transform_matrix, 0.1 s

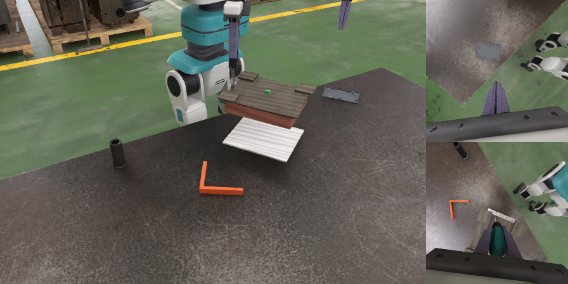R 408 -240 322, 0 0 -100, -59 80 0, 27. L 400 390 262, -1 1 -100, -76 -65 0, 2. Base. Camera 1230 -1032 802, -61 52 -59, 65 76 0
right matrix: -0.804 -0.594 0.002 0.408 -0.594 0.804 -0.002 -0.240 0.000 -0.003 -1.000 0.322; gripper: 0.027
left matrix: 0.648 -0.762 -0.007 0.400 -0.762 -0.648 0.010 0.390 -0.013 -0.001 -1.000 0.262; gripper: 0.002
base: 0.000 0.000 0.000

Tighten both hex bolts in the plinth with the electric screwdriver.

right matrix: -0.804 -0.594 0.002 0.408 -0.594 0.804 -0.002 -0.240 -0.001 -0.003 -1.000 0.322; gripper: 0.017
left gripper: 0.000
